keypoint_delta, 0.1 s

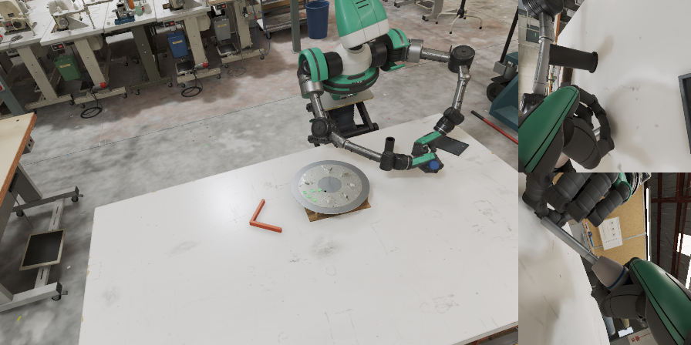R 599 1023 1059, 67 59 -44, 74 -55 40, 0, tips 35 64 103, 20 37 69, 6 36 69, -9 32 64, -22 30 62. L 575 1064 1190, -10 85 -51, 98 0 -20, 0, tips 18 -39 106, 20 -50 106, 7 -45 62, -11 -43 56, -22 -42 51. Base. Camera 1064, -8 66 75, 99 13 0

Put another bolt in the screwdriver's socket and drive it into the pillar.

R499495497500501500500501499t499502499i500506486m501507488r499510490l501509487 L499501499500499500500499500t500493497i500504498m500500501r500500500l500500500 B500500500
